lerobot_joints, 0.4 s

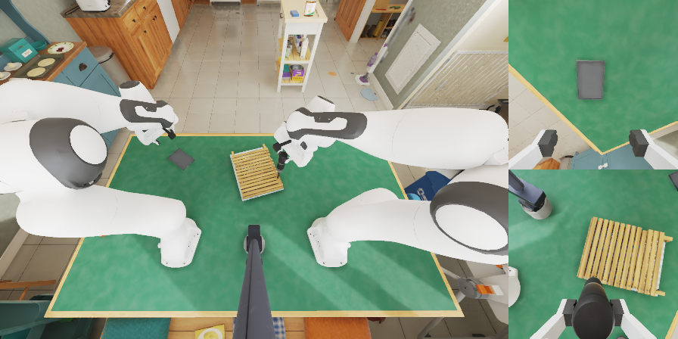R joints 26 -26 2 158 36 55 -115, 343 -134 1020, -23 41 -88, 87 50 0, 36. L joints 1 -13 -14 148 -5 45 46, 479 450 999, 0 0 -100, -82 57 0, 80. Head 0 60. Camera -94 0 1656, 50 0 -87, 0 -100 0
{"right_j1.pos": 25.9, "right_j2.pos": -25.7, "right_j3.pos": 1.9, "right_j4.pos": 157.5, "right_j5.pos": 35.7, "right_j6.pos": 55.4, "right_j7.pos": -115.1, "right_grip.pos": 45, "left_j1.pos": 1.3, "left_j2.pos": -13.1, "left_j3.pos": -13.6, "left_j4.pos": 147.9, "left_j5.pos": -4.6, "left_j6.pos": 44.7, "left_j7.pos": 46.3, "left_grip.pos": 100, "pan.pos": -0.1, "tilt.pos": 60.0}

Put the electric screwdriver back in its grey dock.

{"right_j1.pos": 25.9, "right_j2.pos": -25.5, "right_j3.pos": 2.0, "right_j4.pos": 157.4, "right_j5.pos": 35.6, "right_j6.pos": 55.3, "right_j7.pos": -115.0, "right_grip.pos": 33, "left_j1.pos": 1.3, "left_j2.pos": -13.1, "left_j3.pos": -13.6, "left_j4.pos": 147.9, "left_j5.pos": -4.6, "left_j6.pos": 44.7, "left_j7.pos": 46.3, "left_grip.pos": 100, "pan.pos": -0.1, "tilt.pos": 60.1}
